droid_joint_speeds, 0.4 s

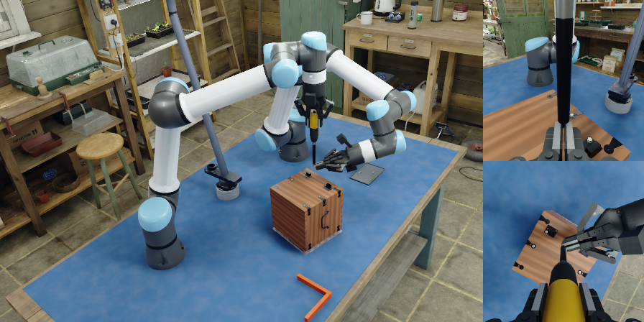R joints 40 14 58 72 90 112, 418 52 451, -1 -1 -100, 95 30 -1, 29. L joints 7 23 86 42 45 16, 434 66 268, -74 -62 -27, -64 77 0, 2. Camera 1166 -1089 1183, -59 60 -54, 75 65 -10

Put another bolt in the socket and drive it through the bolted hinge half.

[0.00, 0.00, 0.00, 0.00, 0.00, 0.00, 0.77, 0.00, 0.00, 0.00, 0.00, 0.00, 0.00, 0.99]
